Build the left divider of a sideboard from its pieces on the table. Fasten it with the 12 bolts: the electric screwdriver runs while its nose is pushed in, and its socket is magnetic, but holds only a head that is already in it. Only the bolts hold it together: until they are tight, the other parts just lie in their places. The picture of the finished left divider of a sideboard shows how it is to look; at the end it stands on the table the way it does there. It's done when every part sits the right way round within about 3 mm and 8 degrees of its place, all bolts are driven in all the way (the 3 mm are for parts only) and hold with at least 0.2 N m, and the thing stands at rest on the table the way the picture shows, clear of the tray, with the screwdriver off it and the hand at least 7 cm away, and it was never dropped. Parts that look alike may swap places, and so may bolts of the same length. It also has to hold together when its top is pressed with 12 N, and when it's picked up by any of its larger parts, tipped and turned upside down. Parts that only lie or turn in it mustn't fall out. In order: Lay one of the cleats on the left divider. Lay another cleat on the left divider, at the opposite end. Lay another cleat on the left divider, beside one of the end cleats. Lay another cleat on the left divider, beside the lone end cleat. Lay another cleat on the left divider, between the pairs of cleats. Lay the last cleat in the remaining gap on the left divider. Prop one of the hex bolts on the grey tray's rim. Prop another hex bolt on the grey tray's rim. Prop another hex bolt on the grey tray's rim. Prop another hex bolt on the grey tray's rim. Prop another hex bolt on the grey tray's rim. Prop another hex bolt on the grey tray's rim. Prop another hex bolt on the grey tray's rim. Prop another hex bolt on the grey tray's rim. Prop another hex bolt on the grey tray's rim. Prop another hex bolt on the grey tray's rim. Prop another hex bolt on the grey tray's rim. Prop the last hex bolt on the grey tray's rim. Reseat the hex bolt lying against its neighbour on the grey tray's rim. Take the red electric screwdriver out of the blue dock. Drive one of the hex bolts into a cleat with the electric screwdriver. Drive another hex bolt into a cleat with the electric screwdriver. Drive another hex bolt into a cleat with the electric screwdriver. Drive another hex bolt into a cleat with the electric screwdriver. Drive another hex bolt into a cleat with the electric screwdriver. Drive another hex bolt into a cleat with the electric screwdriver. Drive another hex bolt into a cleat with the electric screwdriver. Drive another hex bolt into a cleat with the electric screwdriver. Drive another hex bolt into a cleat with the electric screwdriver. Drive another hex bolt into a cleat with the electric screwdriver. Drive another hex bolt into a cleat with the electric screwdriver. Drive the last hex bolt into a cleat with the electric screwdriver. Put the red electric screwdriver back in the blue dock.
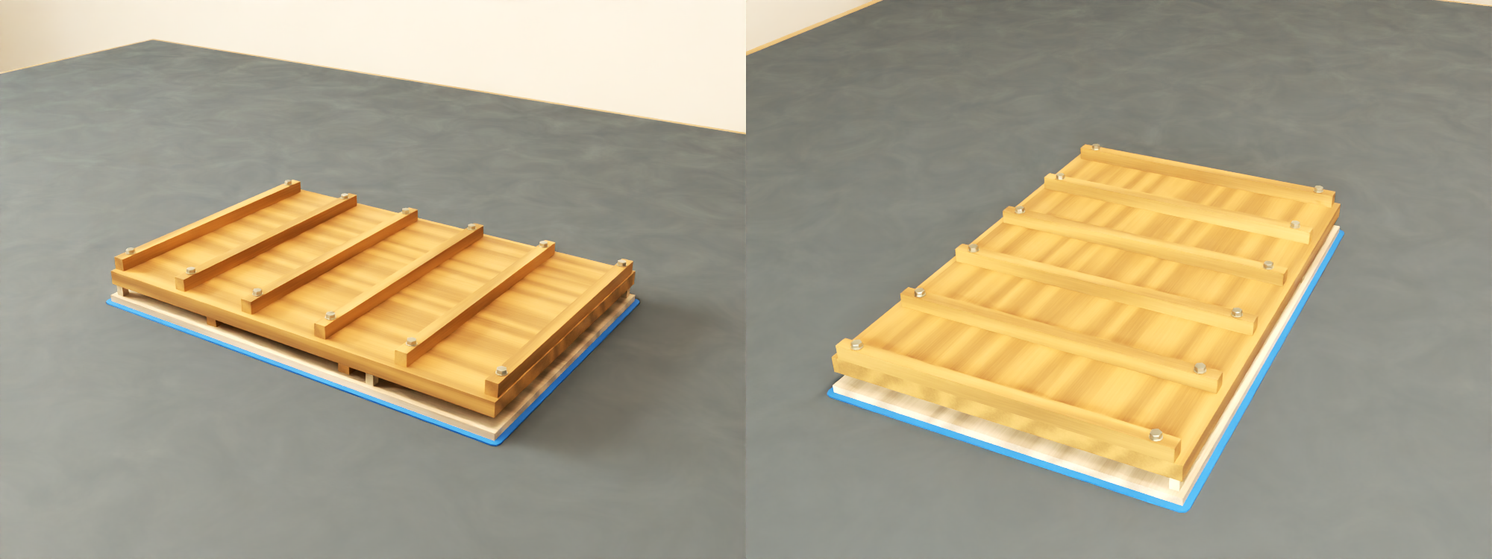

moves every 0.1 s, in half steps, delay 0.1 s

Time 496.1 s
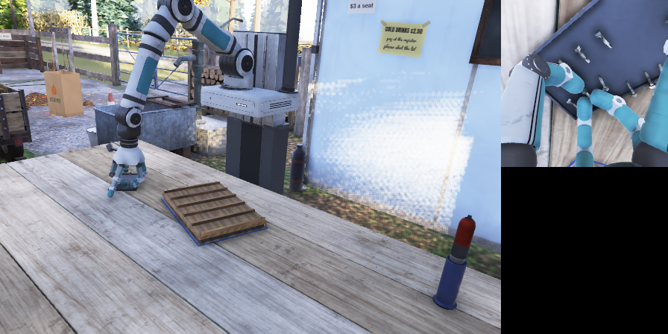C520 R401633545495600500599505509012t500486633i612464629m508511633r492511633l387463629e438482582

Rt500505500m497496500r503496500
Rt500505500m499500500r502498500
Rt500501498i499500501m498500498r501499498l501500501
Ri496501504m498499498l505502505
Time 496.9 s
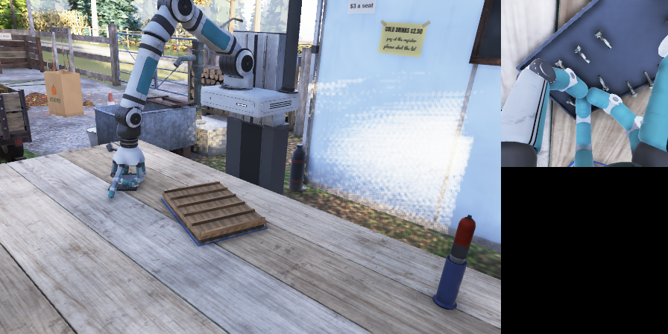C520 R401633545495600500599505509002t500492632i608465633m507507633r493507633l393465634e438482582

Ri495502504
Ri494502504l503501502
R501484502
R499460504498504501500l501500500
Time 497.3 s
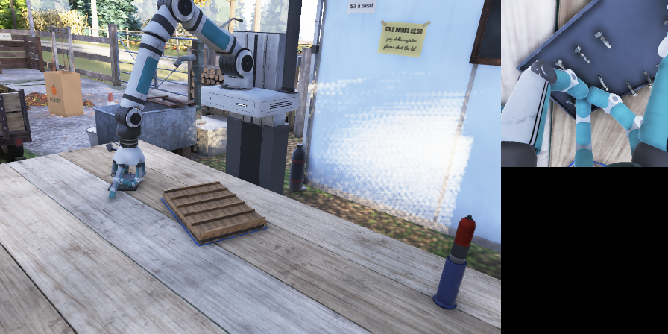C520 R401633545495600500599505509002t500493631i607465634m507507633r493507633l397466637e438482582

R493450517497524499500l502501501
R481462536499556496500i499500501
R470478548501580496500
R467492553499588498500
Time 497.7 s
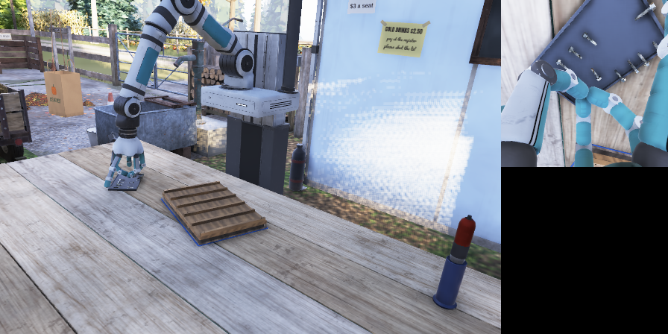C520 R399625548496600500599504488002t500493631i602467637m507507633r493507633l398467638e439475587

R469496553499590498500
R469498553499592496500
R469498551497592499500
R469500551497590499500
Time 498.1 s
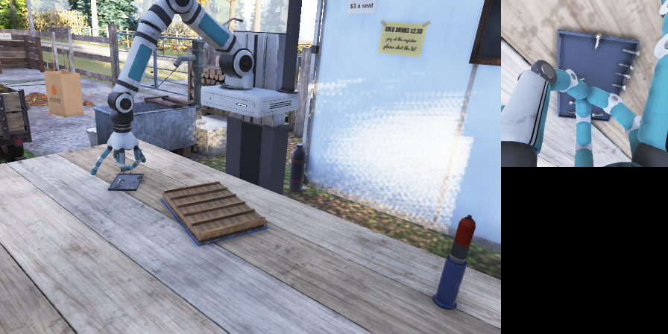C520 R392624559499600501569502428002t500493631i602467638m507507633r493507633l399467638e435474593

R473508545497580499500
R478522535500562500500
R488524521500538500500
R497512510500516500500
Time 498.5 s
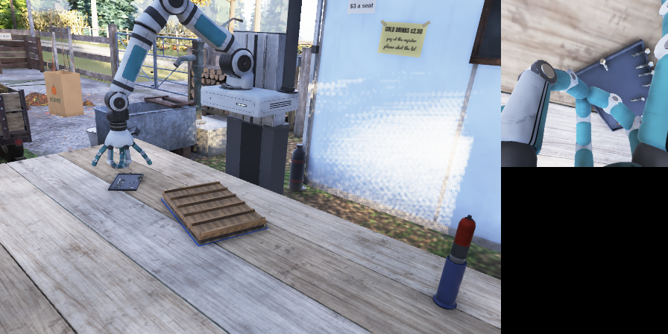C520 R386626569500600500517500401002t500493631i601467638m507507633r493507633l399467638e430476598

hold
hold
hold
hold
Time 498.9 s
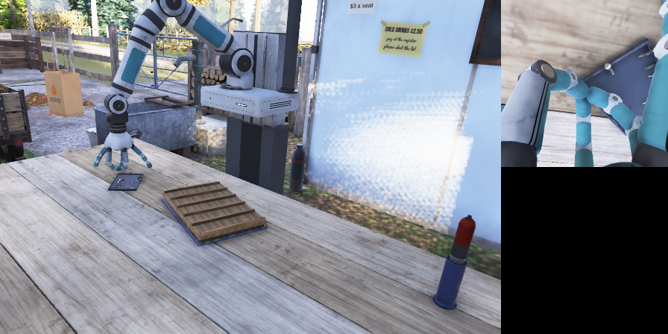C520 R385628570500600500509500400002t500493631i601467638m507507633r493507633l399467638e429477598

hold
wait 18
R515504506
R527510512498500501500
R525514511
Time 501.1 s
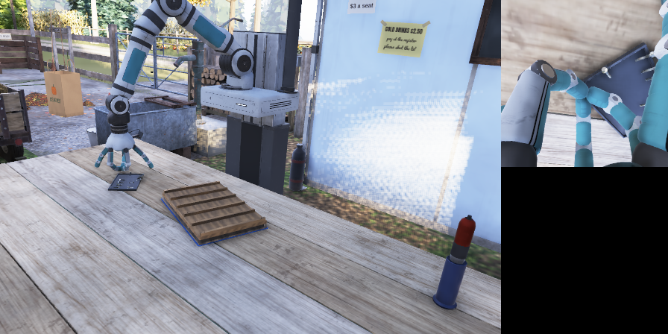C520 R387629570500600500510500400002t500493631i601467638m507507633r493507633l399467638e429477598

R515514507
R506512504
R501508502
R500504500
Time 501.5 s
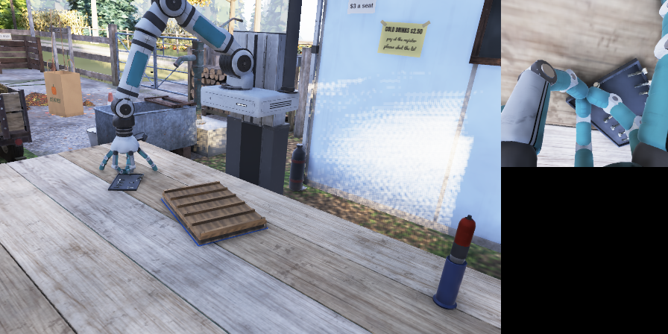C520 R390631572500600500510500400002t500493631i601467638m507507633r493507633l399467638e429478597

R501502502
hold
R501500502
hold
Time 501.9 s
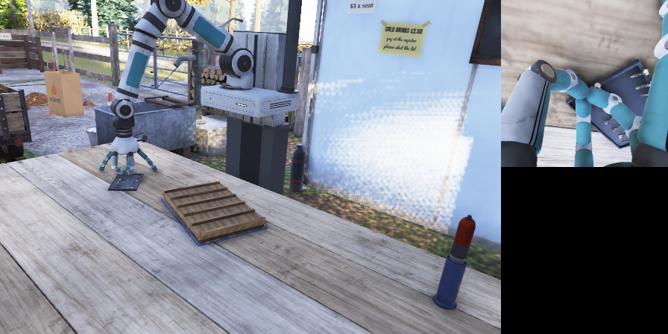C520 R390632572500600500510500400002t500493631i601467638m507507633r493507633l399467638e428478597

hold
hold
hold
Rt500499500i502499499m498500498r502500498l498499499
Rt500494501i507498495m501504499r499503499l493497495
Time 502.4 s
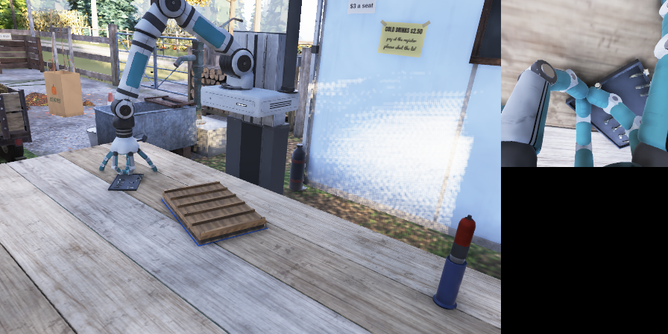C520 R390632572500600500510500400002t500493631i601467638m507507633r493507633l399467638e428478597

Rt500491501i510497492m503507499r497506499l491497493
Rt500491501i509497492m503507500r497507500l491497492
Rm503505501
hold
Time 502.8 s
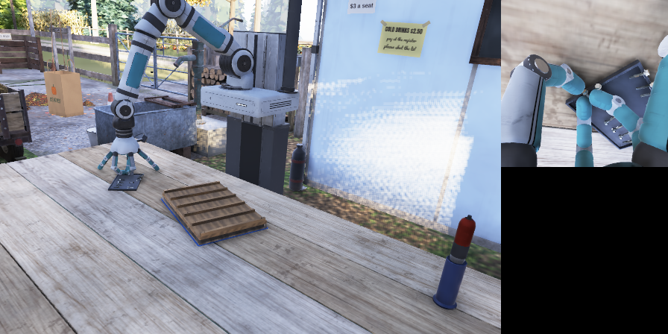C520 R390632572500600500510500400013t500485632i610464632m509512632r491511632l391464632e428479597

hold
hold
hold
hold
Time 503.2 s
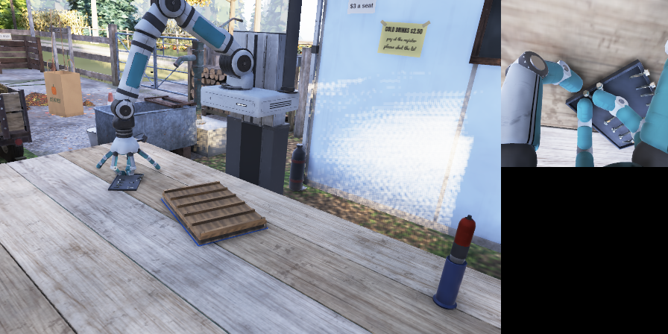C520 R390632572500600500510500400019t500483633i613463629m510514633r490514632l387463629e428479597

hold
Rr500499500
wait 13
R501490502r499501500
R501470502
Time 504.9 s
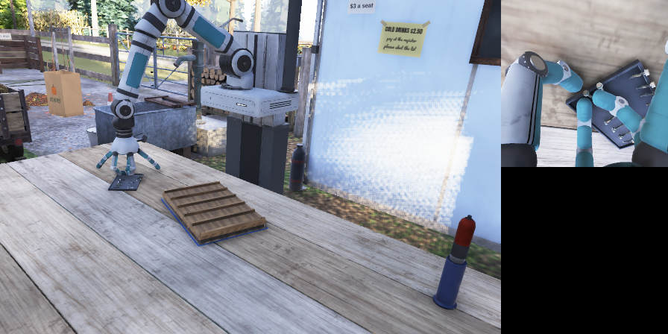C520 R390632572500600500510500400018t500483632i613463629m510514633r490513632l387463629e428479597

R504454499500508500500
R508454493502526499500
R514466485504546499500
R518484479505566496500
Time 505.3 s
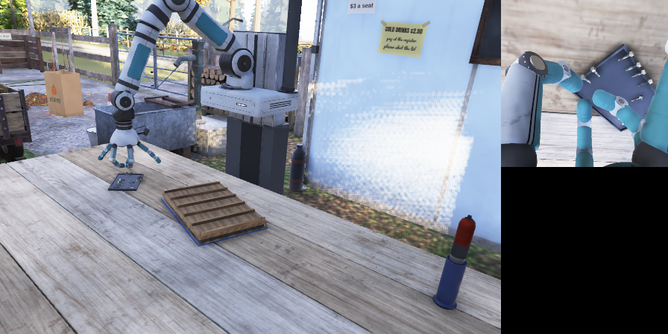C520 R391624570500600500496500400019t500483632i613463629m510514633r489514632l387463629e432473598

R521498476505580496500
R523506475502584495500
R526506476502586495500
R524506477502586495500
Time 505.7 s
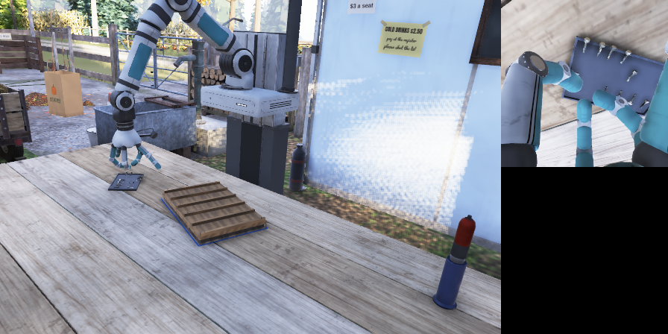C520 R396624565504600502440505420019t500483632i613463629m510514633r489514632l387463629e434473595

R522506478501586496500
R525506479498586494500
R523504480498580494500
R518502483498564494500
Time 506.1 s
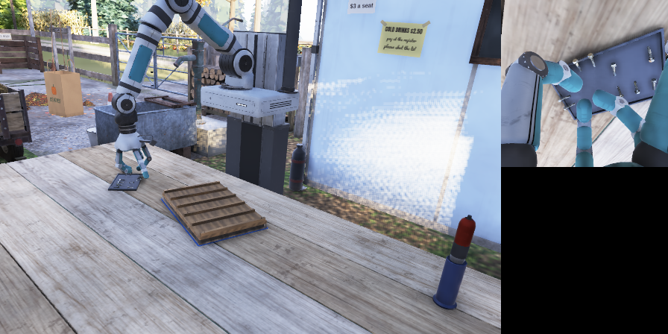C520 R401625560508600500406508466019t500483632i613463629m510514633r489514632l387463629e435474593

R513500487499544496500
R507498496499522498500
hold
hold
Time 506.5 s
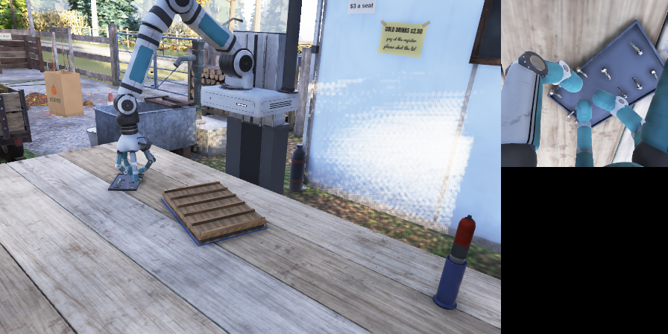C520 R404626557510599496401510500019t500483632i613463629m510514633r489514632l387463629e435474592

hold
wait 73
R500500500
R500508487
R499518471
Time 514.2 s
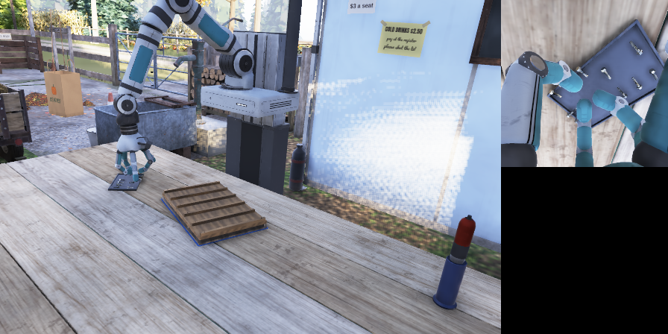C520 R403626557510599496401510500019t500483632i613463629m510514633r489514632l387463629e435475592

R498520469
R499520477
R500516487
R499512496
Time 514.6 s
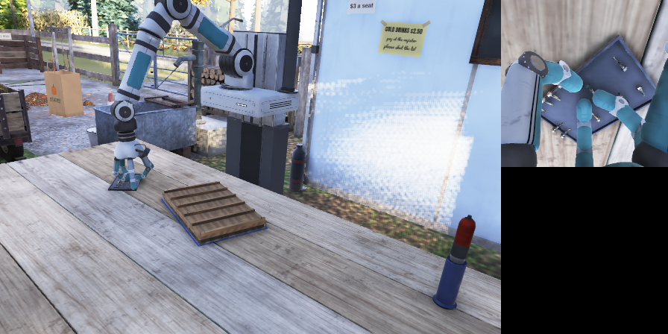C520 R403631550510599496401511500019t500483632i613463629m510514633r489514632l387463629e434479588

R500508500
R501506502
R501504502
R499502503
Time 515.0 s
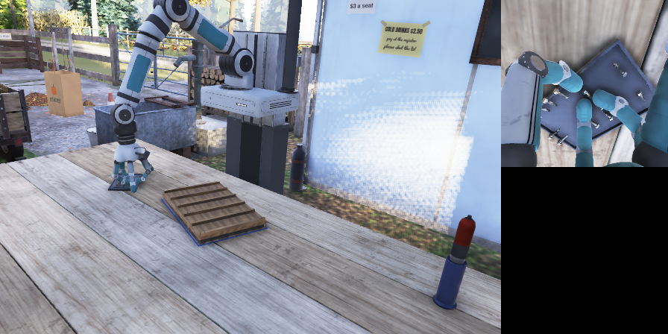C520 R403633550510599496401510500019t500483632i613463629m510514633r489514632l387463629e434481586

hold
Rt500499500
hold
hold
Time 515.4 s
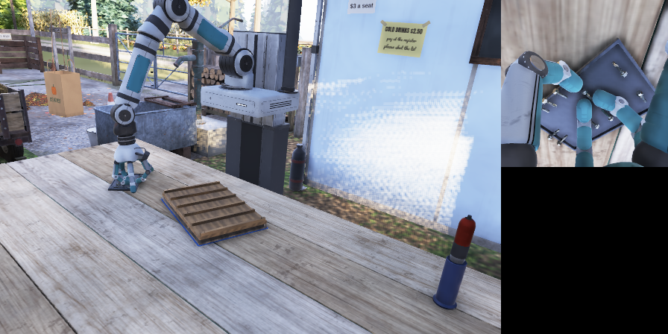C520 R403633550510599496401510500019t500482632i613463629m510514633r489514632l387463629e433482586

Rt500499501r500501501
hold
Rt500503501m498497500r502498501
Rt500505500m497496500r503496500
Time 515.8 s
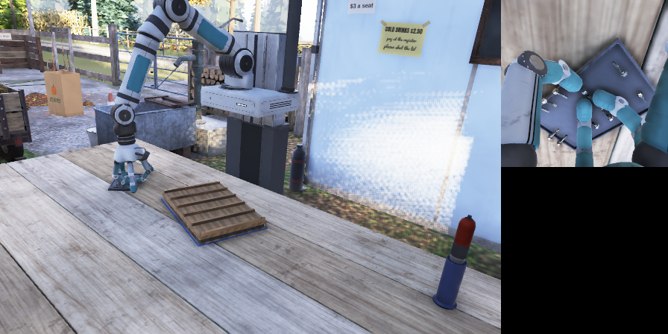C520 R403633550510599496401510500020t500482632i613463629m510514633r489514632l387463629e433482586

hold
Rt500505500m497496500r503496500
Rt500505500m497496500r503496500
Rt500505500m497496500r503496500
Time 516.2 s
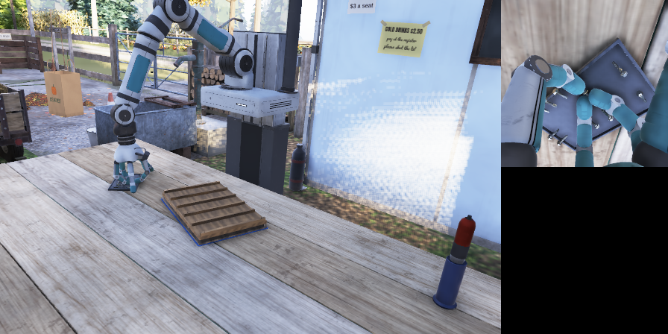C520 R403633550510599496401510500009t500488633i613463629m507510633r492510633l387463629e433482586

Rt500505500m500500499r503496500
Rt500500499r504495500
R503496501t500499499m500502499r505495501
R504476501501500502500t500502498i499501501m497498498r502500498l501500501
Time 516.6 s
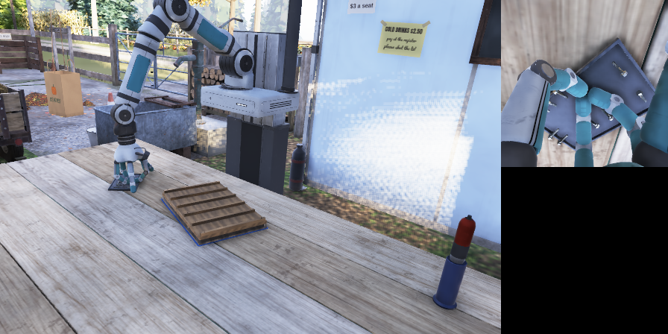C520 R403633550510599496401510500003t500491633i613463629m508509633r495506633l387463629e433482586

R508456499502496506500i497501503m496496498r501501498l502501502
R522468497505488513500i496501504m496496498l503501503
R533492491506482517500i496501504l504501504
R525502492505488513500i494502505l505501504
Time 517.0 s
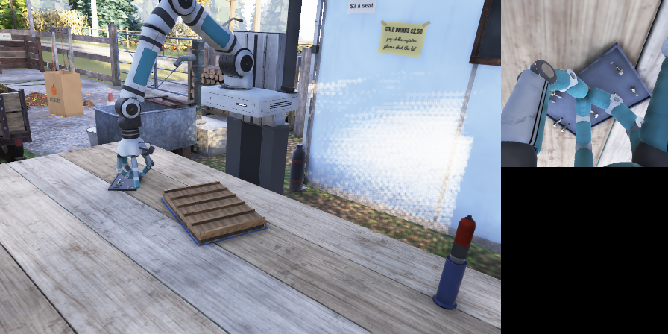C520 R406627549504600498400503494002t500492632i610464631m507509634r494505633l389464631e438476587

Ri494502505r502500498l506502505
Rl506502505
Ri496501503l505502504
hold
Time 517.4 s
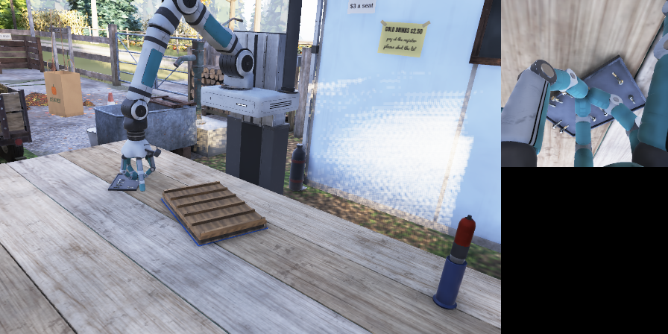C520 R408627548499600500400499491002t500492632i604466636m507509634r493506633l395466636e441475585

hold
Ri499501501r503500499
hold
hold
hold
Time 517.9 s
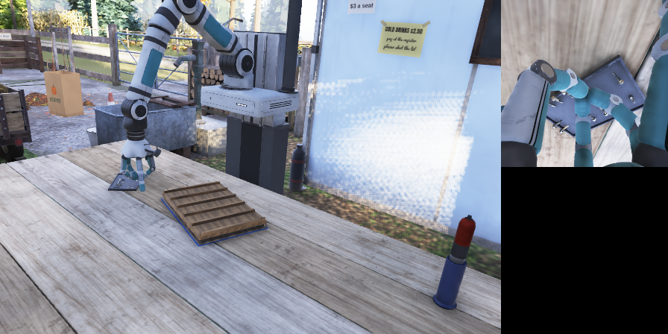C520 R408627548500600500400500491002t500492632i602467638m507509634r493506633l398467638e441475585

hold
hold
Ri500500499
hold
Ri499500500
hold
hold
hold
hold
hold
Ri501500500
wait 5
R502500495m497498498
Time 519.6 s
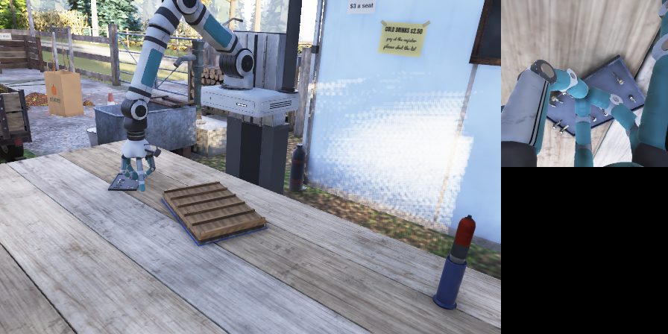C520 R408627548500600500400500491002t500492632i602467638m507509634r493506633l398467638e441475585

R507508478r503501499
R510514473500498500500
R507516483
R502512495
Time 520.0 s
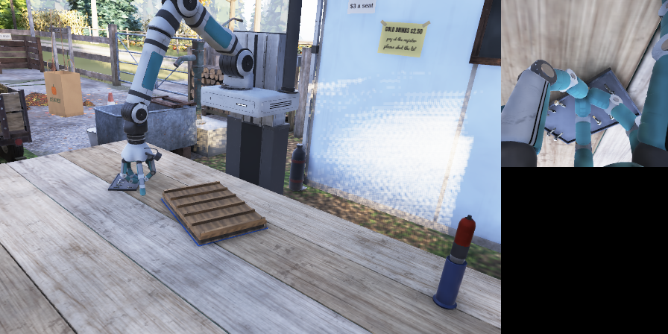C520 R409629545500600500400500490002t500492632i602467638m507509634r493506633l398467638e442478582

R500510500
R501506502
R501504502
R501502504
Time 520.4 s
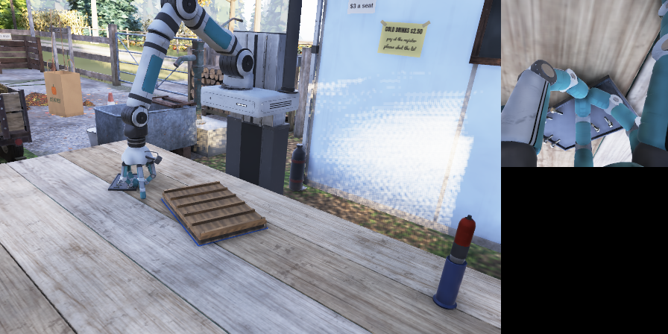C520 R410632543500600500400500490002t500492632i602467638m507509634r493506633l398467638e441480581

hold
Rm497498498
hold
hold
hold
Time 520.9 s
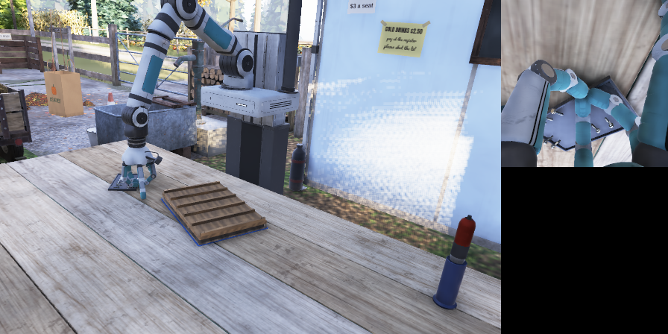C520 R410632544500600500400500490002t500492632i602467638m507509633r493506633l398467638e441480581

Rm498499499r502500500
Rt500501500m499500500r501500500
Rt500499500m500501500r500501500
Rm501501500r499501500
Rt500498500r499502500
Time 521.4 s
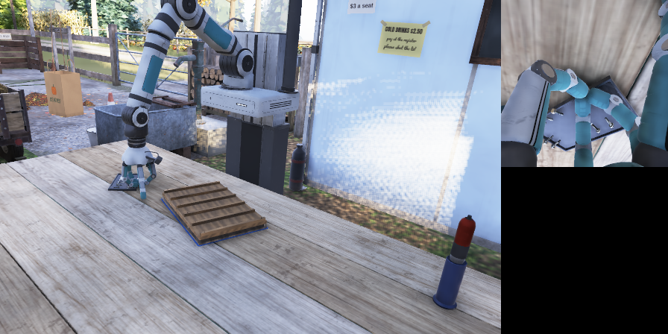C520 R410632544500600500400500490002t500492632i602467638m507509633r493506633l398467638e441480581

Rt500498500m501502500r499502500
Rt500495500m503505500r497505500
Rt500493500i505498496m505507500r495508500l495499497
Ri508497494m504506500r497507500l493498494
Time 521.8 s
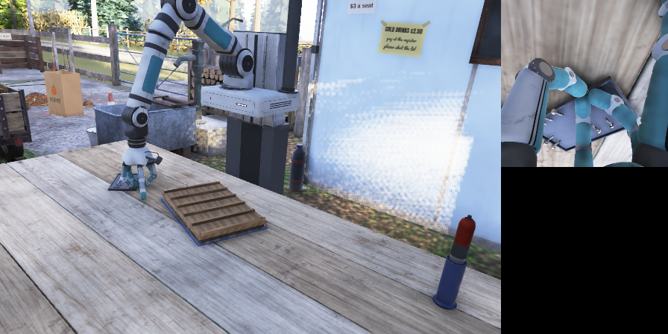C520 R410632544500600500400500490007t500490632i602467638m508510633r492508632l398467638e441480581

Ri509497493m502503500r499504500l492497493
Rt500498500i506498494m499500500
Rm499498500l496499497
Ri502499498
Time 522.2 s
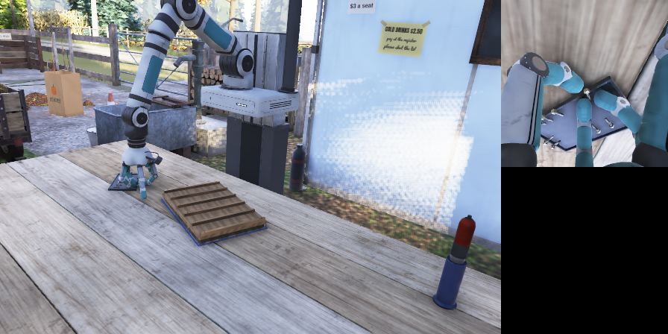C520 R410632544500600500400500490019t500484632i610464632m511516633r489514632l393465635e441480581

Ri504499496
Ri504499496l496499496
Ri503499497
Ri502499498l498499498
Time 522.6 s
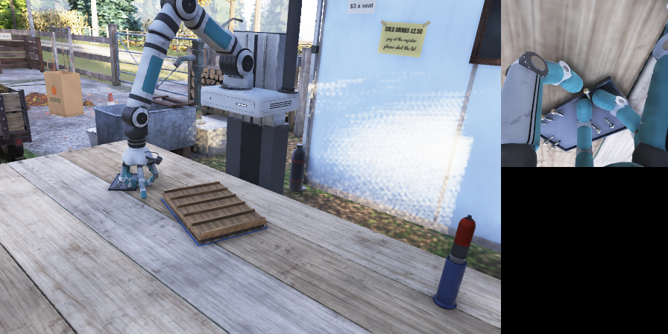C520 R410632544500600500400500490019t500483632i611464631m510514633r489514632l390465632e441480581

hold
Ri503499497
hold
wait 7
R498494501
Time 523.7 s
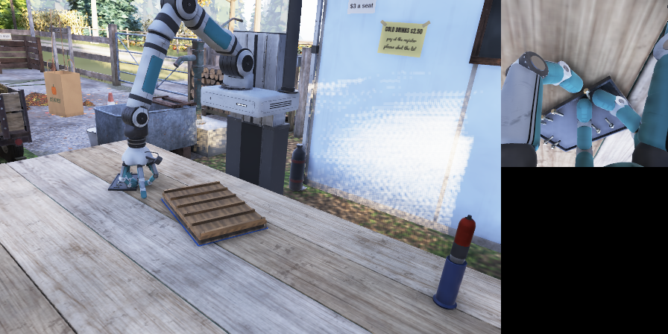C520 R410632544500600500400500490019t500483632i611464631m510514633r489514632l387463629e441480581

R496494499
R489494499
R487496500
R489498499
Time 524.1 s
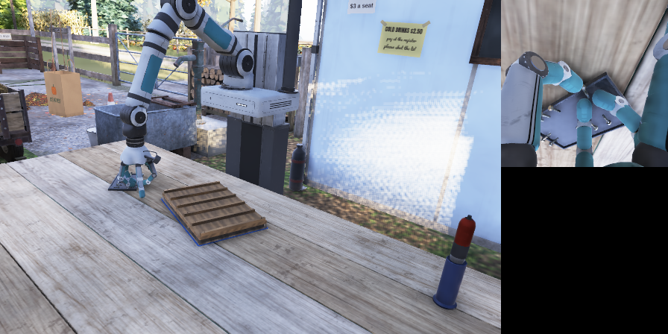C520 R408632543500600500400500490019t500483632i611464631m510514633r489514632l387463629e441480581

R494500500
R494498502
hold
hold
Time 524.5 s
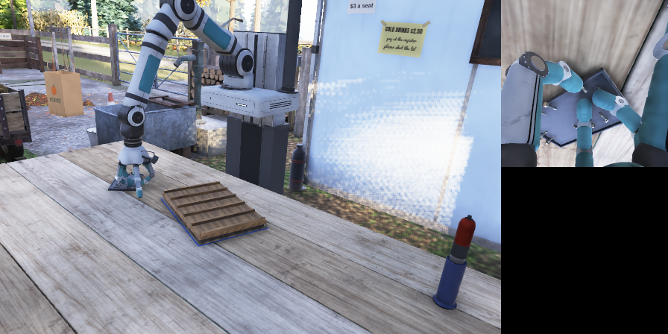C520 R407632543500600500400500490019t500483632i611464631m510514633r489514632l387463629e440480581

R503498501
R505496502
R505496502
R503496503
